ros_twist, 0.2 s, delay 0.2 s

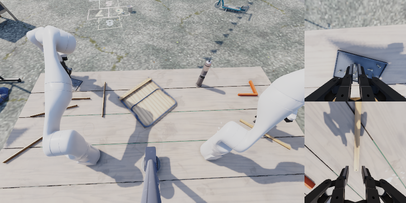R 211 -627 92, 0 1 -100, -78 63 0, 32. L 618 597 50, -7 0 -100, -6 -100 0, 10. Camera -92 -3 811, 52 -2 -85, -4 -100 0

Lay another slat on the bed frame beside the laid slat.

right_twist: {linear: {x: -0.053, y: -0.045, z: -0.075}, angular: {x: -0.03, y: -0.01, z: -0.02}}
right_gripper: {position: 0.032}
left_twist: {linear: {x: 0.000, y: 0.000, z: 0.000}, angular: {x: 0.00, y: 0.00, z: 0.00}}
left_gripper: {position: 0.010}
